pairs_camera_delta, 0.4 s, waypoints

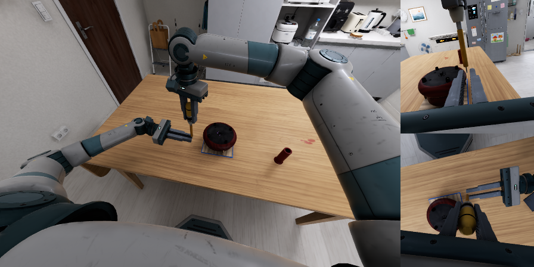R -41 -64 549, 0 62 78, -85 -41 33, 29. L -52 22 661, 97 23 -3, -20 77 -61, 14. Base. Camera 1439, 0 -63 -78

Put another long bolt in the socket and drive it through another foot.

R: position x=+0 y=-12 z=-15 rotation rx=+0.1 ry=+0.1 rz=+0.0 grip=-10 | L: position x=+0 y=+0 z=+0 rotation rx=+0.0 ry=-0.1 rz=+0.0 | base forward=+0 left=+0 turn_left=+0.0
